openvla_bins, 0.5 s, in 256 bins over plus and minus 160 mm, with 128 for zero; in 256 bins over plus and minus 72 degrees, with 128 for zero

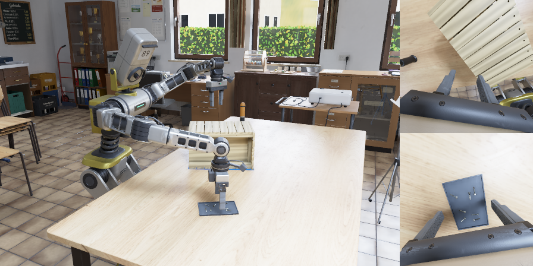R 77 250 1297, 0 96 30, 9 30 -95, 110. L 87 -157 1789, 0 96 29, -77 19 -61, 50. Base. Camera 662, 0 -96 -29

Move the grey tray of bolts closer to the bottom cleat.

124 148 134 128 128 128 255 128 128 128 128 128 128 116 128 128 128
